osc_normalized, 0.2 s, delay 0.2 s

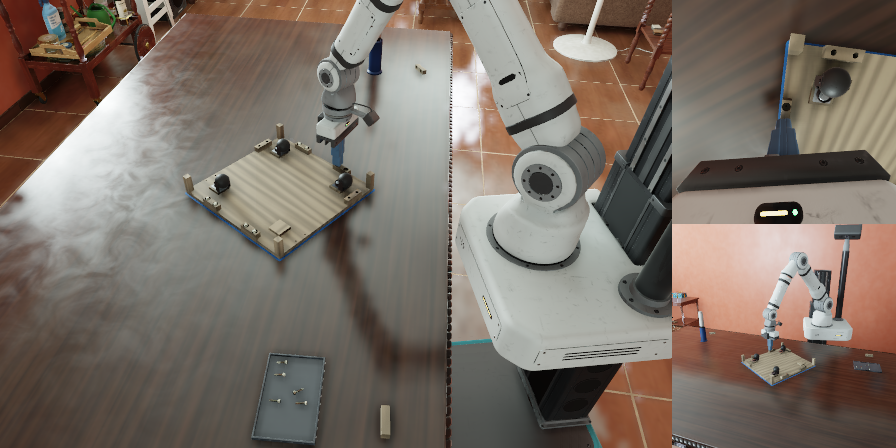R 378 -362 38, 0 0 -100, 59 81 0, 0. Base. Camera 486 645 776, -7 -73 -68, -99 10 0

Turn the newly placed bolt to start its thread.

[-0.002, 0.000, 0.001, 0.000, 0.000, 0.000, 0.75, 0.000, 0.000, 0.000]
